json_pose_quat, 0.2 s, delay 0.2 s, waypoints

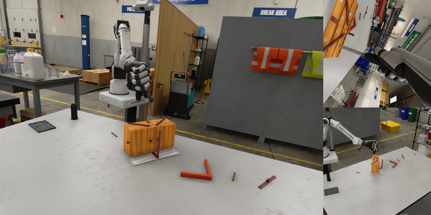R 563 605 329, 90 32 -31, -32 95 4, 0, tips 91 137 113, 31 54 101, 8 51 78, -17 53 69, -42 61 68. Base. Camera 1132 1136 503, -80 -52 -30, -56 82 10
{"arm": {"position": [0.563, 0.605, 0.329], "rotation": [0.577, -0.120, 0.800, 0.112], "gripper": 0.000, "thumb": [0.091, 0.137, 0.113], "index": [0.031, 0.054, 0.101], "middle": [0.008, 0.051, 0.078], "ring": [-0.017, 0.053, 0.069], "little": [-0.042, 0.061, 0.068]}, "base": [0.000, 0.000, 0.000]}

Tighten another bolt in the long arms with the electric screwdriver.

{"arm": {"position": [0.543, 0.652, 0.324], "rotation": [0.573, -0.133, 0.799, 0.124], "thumb": [0.091, 0.136, 0.113], "index": [0.032, 0.056, 0.096], "middle": [0.008, 0.054, 0.078], "ring": [-0.017, 0.055, 0.068]}, "base": [0.000, 0.000, -0.001]}
